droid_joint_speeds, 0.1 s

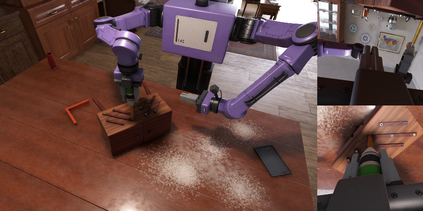R joints 90 27 103 79 -48 -128 82, 571 -118 283, 1 0 -100, 26 -96 1, 37. L joints 119 40 26 110 60 -64 53, 428 55 231, -11 -98 -14, 99 -11 0, 2. Torso joints 757. Base. Camera 1066 182 785, -68 -25 -69, -38 93 3

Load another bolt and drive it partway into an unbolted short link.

[0.20, -0.01, -0.05, -0.01, 0.23, -0.12, 0.10, 0.71, 0.00, -0.05, 0.08, 0.09, 0.05, 0.15, -0.10, 1.00, -0.003, 0.000, 0.000, 0.00]
